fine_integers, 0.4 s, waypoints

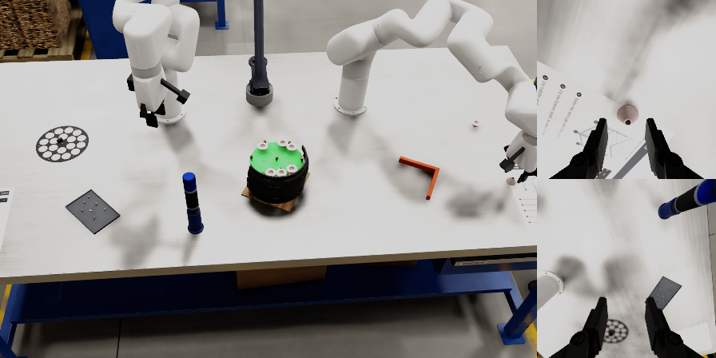R 409 -317 309, 1 1 -100, 94 -34 0, 44. L 467 783 56, 0 0 -100, -89 -46 0, 44. Camera 1558 -116 1337, -65 7 -75, 8 100 2
40897,-31728,30892,-25717,-17989,-131,4385,46655,78274,5568,26853,-16304,-39,4355

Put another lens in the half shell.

40899,-31726,30897,-25717,-17989,-129,4386,46280,78388,2106,26877,-16302,-30,4357
